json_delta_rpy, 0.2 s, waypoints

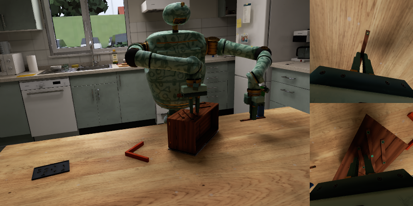R 522 -55 182, 0 0 -100, -3 -100 0, 18. L 488 279 91, 1 0 -100, 100 1 1, 9. Base. Camera 1523 -427 538, -94 17 -28, 20 98 -7

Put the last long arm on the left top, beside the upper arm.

{"right": {"position": {"x": -3.2, "y": -6.6, "z": 30.0}, "rotation": {"roll": 0.1, "pitch": -0.1, "yaw": 0.0}}, "left": {"position": {"x": -11.0, "y": -31.2, "z": 43.1}, "rotation": {"roll": 0.0, "pitch": 0.4, "yaw": 0.0}, "grip": 0.00}, "base": {"forward": 0.0, "left": 0.1, "turn_left": 0.0}}
